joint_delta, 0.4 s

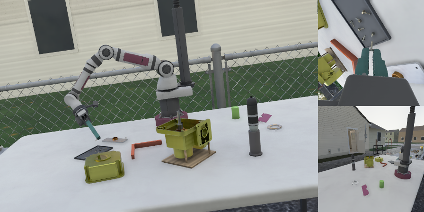R joints 80 60 80 15 87 -52, 214 -352 810, 54 49 -68, -77 -3 -63, 6. Camera 1689 -28 1258, -97 -2 -23, 2 99 -14

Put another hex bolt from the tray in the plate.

R567567455477631642494
